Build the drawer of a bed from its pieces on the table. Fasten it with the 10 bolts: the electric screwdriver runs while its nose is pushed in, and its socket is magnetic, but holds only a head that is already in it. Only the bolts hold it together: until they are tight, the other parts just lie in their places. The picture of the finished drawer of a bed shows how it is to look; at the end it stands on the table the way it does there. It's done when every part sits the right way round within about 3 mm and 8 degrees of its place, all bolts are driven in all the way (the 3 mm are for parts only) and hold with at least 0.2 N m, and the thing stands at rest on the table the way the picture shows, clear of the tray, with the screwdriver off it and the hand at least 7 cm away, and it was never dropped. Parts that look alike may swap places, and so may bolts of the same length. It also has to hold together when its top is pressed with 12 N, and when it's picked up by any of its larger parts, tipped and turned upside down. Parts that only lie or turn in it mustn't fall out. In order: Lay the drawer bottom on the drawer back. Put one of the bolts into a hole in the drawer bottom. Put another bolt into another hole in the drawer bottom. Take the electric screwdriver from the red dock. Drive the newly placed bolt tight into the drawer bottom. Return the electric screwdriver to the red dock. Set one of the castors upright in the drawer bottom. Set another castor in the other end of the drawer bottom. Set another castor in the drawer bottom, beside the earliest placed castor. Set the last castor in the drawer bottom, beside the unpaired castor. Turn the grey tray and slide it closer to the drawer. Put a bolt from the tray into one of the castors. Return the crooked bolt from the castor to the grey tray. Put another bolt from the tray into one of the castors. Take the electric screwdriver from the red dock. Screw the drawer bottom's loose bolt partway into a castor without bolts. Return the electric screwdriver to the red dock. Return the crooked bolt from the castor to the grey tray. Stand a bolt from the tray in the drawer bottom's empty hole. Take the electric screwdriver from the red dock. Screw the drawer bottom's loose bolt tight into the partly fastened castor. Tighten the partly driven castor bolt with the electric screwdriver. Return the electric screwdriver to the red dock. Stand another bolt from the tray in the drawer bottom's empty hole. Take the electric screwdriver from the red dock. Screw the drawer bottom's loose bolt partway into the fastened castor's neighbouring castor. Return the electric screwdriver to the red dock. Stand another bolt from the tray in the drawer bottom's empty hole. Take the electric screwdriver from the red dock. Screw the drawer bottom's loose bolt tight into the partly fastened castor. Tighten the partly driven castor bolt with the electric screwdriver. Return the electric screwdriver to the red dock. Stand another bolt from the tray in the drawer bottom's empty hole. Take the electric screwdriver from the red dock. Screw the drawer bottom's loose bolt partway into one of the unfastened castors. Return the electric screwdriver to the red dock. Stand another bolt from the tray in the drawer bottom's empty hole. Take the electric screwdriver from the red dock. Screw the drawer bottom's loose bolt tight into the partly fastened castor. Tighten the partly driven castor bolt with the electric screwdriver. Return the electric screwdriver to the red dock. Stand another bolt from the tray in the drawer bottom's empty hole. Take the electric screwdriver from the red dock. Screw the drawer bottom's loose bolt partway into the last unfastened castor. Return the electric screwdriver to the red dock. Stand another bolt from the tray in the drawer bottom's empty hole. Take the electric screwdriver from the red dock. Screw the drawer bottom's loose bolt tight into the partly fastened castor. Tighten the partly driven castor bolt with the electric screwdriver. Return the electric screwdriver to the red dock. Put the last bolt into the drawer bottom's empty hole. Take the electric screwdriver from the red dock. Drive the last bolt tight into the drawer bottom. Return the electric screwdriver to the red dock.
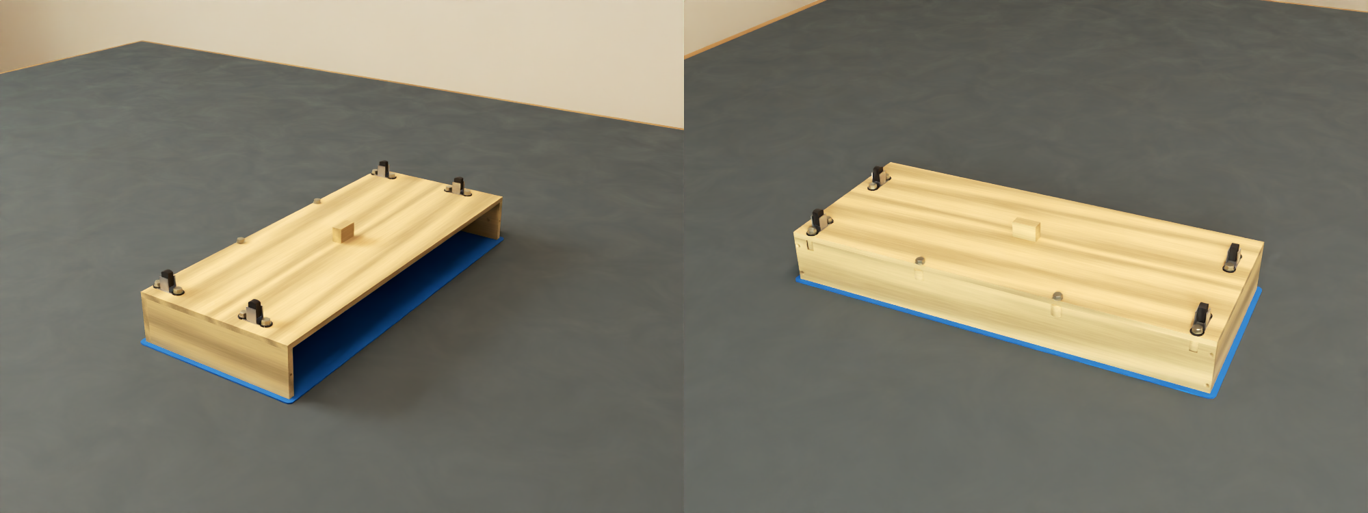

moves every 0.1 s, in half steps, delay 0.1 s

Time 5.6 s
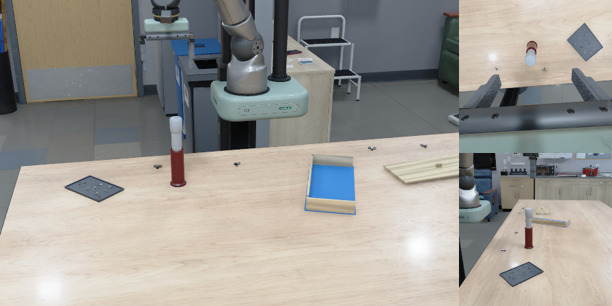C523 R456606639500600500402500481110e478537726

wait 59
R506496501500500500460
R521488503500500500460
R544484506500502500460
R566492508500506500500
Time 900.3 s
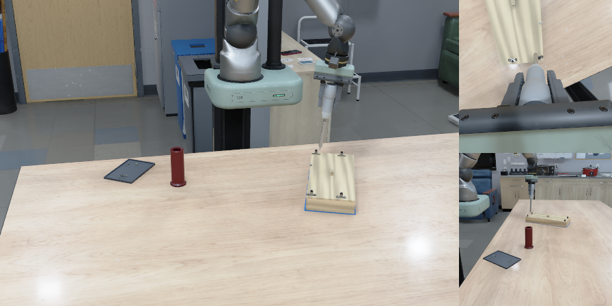C523 R570645671489599500402489517035e520527710

hold
hold
hold
hold
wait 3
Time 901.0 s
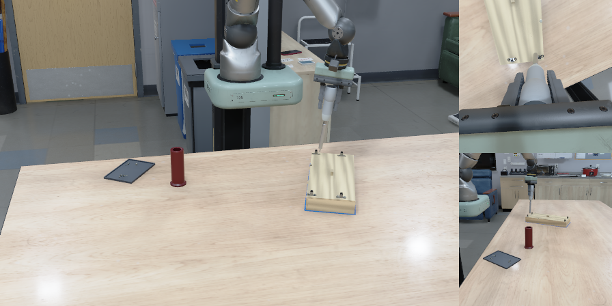C523 R570646672489599500402489517035e520527710

hold
hold
hold
hold
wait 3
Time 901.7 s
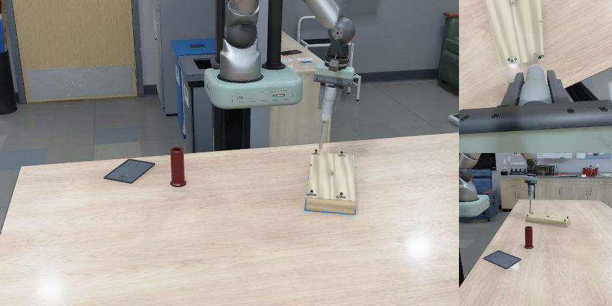C523 R570646672489599500402489517035e520527710

hold
hold
hold
hold
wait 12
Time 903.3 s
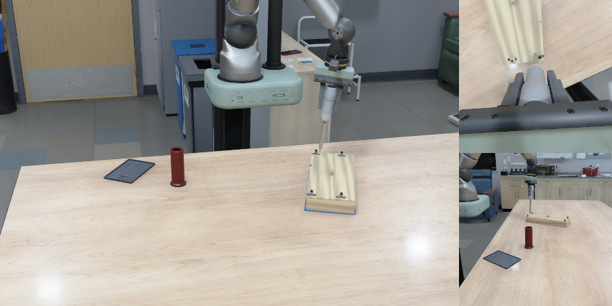C523 R570646672489599500402489517035e520527710

hold
hold
hold
hold
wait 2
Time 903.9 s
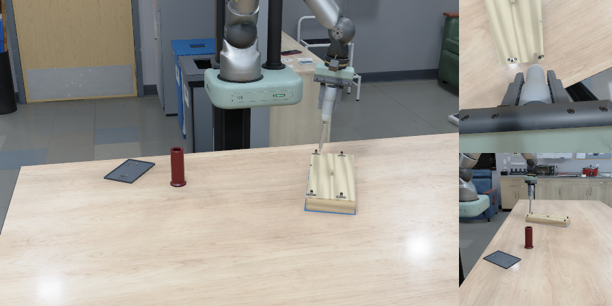C523 R570646672489599500402489517035e520527710

hold
hold
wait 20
R502502506
R504506515
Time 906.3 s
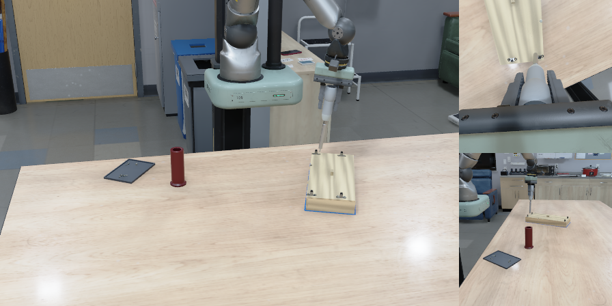C523 R570646672489599500402489517035e520527710

R504508517
R501508514
R499508508
R499506506
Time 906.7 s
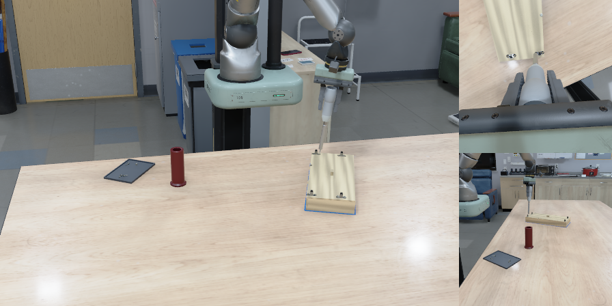C523 R571648675489599500402489517035e522527710

hold
R498502501
hold
R500502500
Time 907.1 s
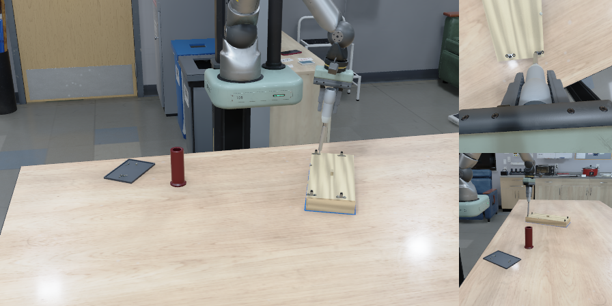C523 R570649676489599500402489517035e522527710

R501502502
R500504500
hold
R500504500
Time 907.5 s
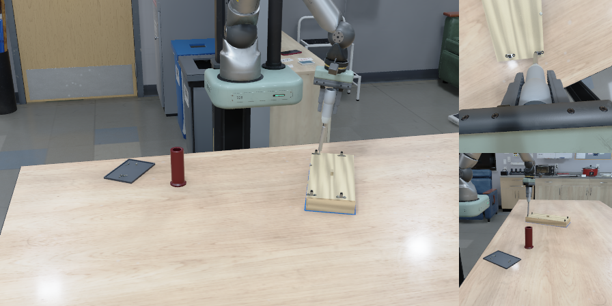C523 R571649676489599500402489517035e522527710

R500504500
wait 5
R500500500
R500496500
R500496500
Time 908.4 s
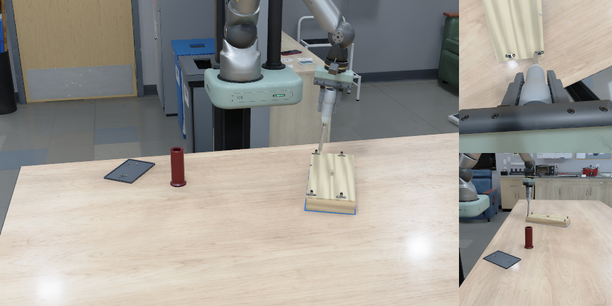C523 R571649676489599500402489517035e522527710

R502496499
R502498499
R502500499
R500502500
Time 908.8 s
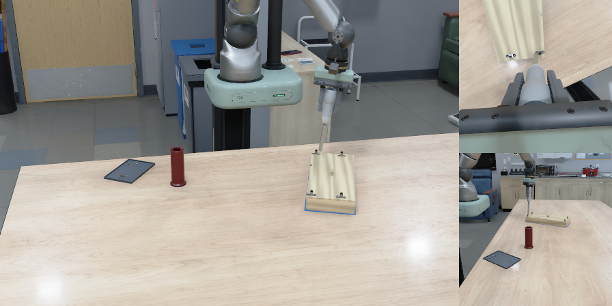C523 R571649675489599501402489517035e522527710

R500504500
hold
hold
hold
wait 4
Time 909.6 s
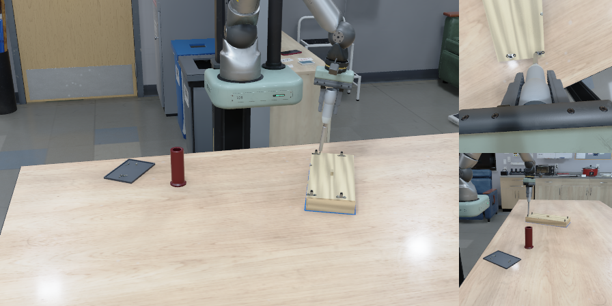C523 R571649675489599500402489517035e522528709

hold
R500500500
R500496500
R498494501
hold
R499500498
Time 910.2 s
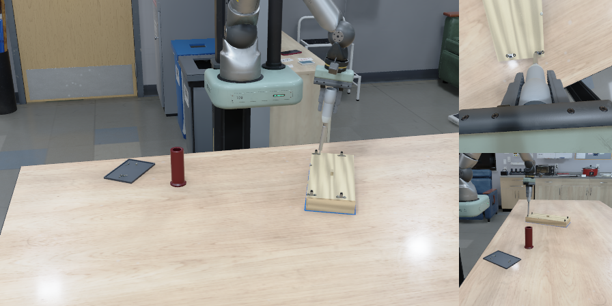C523 R571649676489599500402490517035e522527710

hold
R500504500
R501504502
R500504500
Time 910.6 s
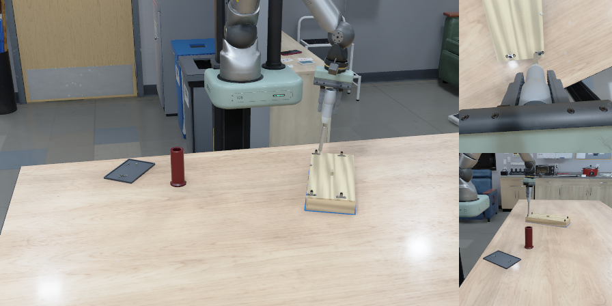C523 R571649675489599500402489517035e522527710

hold
hold
hold
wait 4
R500500500
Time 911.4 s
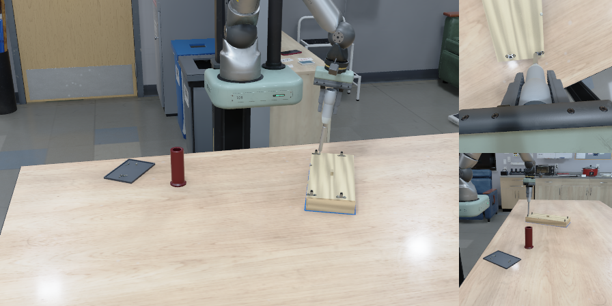C523 R571649675489599500402489517035e522528709

R500494500
R501490502
R502484499e492498499
R498484488
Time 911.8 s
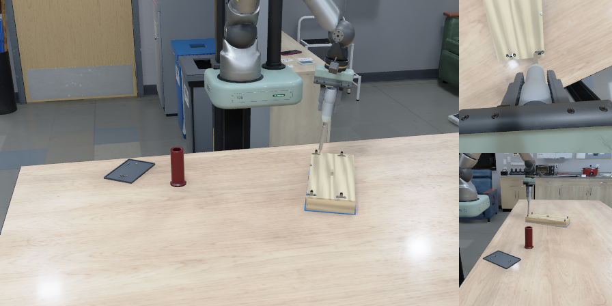C523 R571648675489599500402489517035e522527710

R491486476
R493492482
R498496494
hold
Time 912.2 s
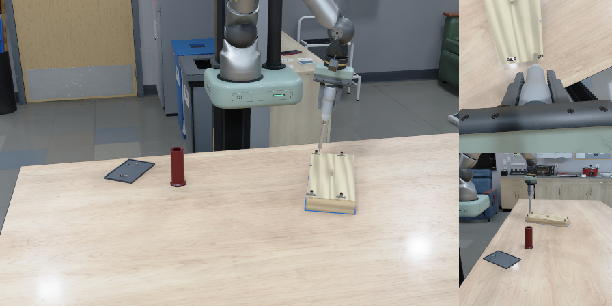C523 R570646672489599501402489517035e520527709

hold
hold
hold
hold
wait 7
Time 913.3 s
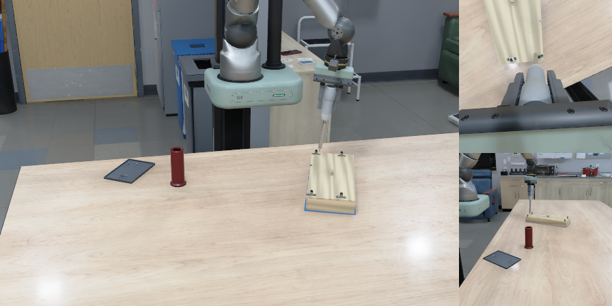C523 R570646672489599500402489517035e520527709

hold
hold
hold
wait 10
R501502504
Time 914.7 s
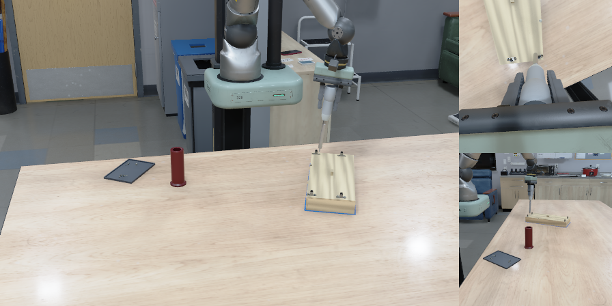C523 R570646672489599500402489517035e520527709

R502506512
R503508516
R503506513
R504506507
